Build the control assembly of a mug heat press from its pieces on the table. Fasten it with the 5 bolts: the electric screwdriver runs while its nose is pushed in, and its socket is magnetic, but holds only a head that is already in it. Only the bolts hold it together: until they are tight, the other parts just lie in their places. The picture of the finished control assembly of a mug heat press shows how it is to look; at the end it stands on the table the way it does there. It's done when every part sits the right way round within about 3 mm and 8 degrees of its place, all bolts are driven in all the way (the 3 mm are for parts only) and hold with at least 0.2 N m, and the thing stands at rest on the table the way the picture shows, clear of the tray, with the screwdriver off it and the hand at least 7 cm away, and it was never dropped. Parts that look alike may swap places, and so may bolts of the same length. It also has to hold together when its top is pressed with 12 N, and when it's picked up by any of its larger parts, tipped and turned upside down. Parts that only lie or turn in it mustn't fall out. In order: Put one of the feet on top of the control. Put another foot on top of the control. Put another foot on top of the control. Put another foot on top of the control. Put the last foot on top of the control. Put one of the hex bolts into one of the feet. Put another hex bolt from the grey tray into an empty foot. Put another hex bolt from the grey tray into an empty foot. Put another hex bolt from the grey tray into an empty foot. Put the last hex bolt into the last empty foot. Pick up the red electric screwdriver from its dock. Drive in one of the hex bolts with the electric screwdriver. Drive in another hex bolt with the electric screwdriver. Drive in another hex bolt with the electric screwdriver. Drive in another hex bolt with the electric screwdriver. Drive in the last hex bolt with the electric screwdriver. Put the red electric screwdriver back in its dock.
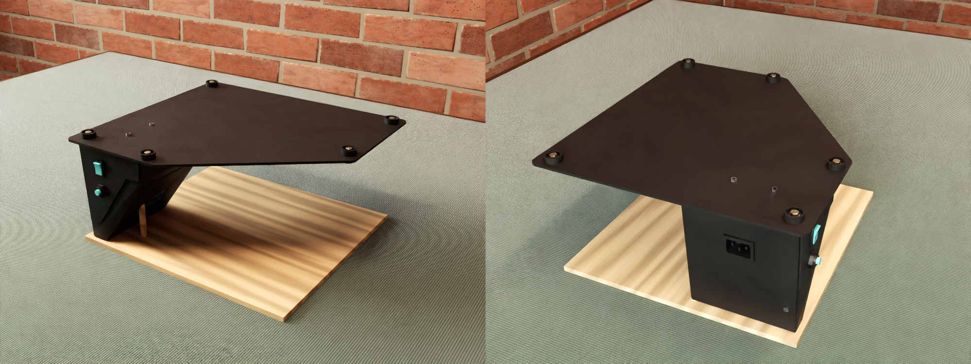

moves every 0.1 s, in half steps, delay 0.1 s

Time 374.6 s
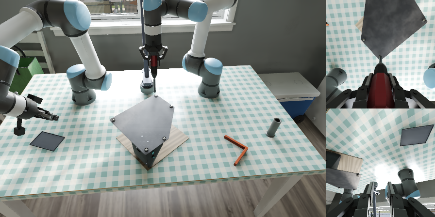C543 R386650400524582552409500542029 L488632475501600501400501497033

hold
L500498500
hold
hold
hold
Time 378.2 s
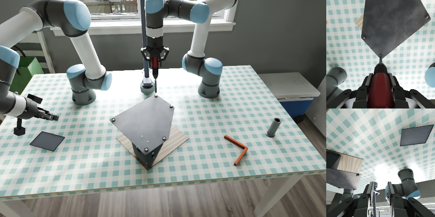C543 R386650400524582552409499542029 L489635476500600503400500497033

L500506500502500501500
L500504500
L500502500
hold
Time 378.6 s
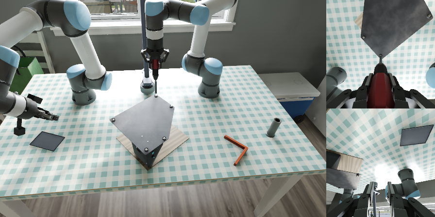C543 R386650400524582552409499542029 L489636476500600505400500497033

hold
hold
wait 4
L500498504498500499500
hold
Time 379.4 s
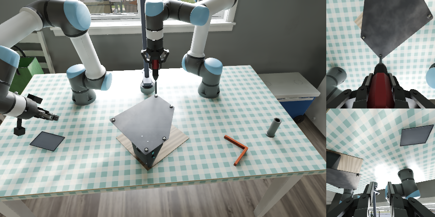C543 R386650400524582552409499542029 L489637476500600504400500497033

hold
L500500500
hold
hold
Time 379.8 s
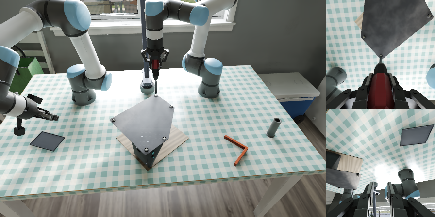C543 R386650400524582552409499542029 L489637476500600504400501497033

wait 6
L500502500
L500504500
L500506500
L500506500
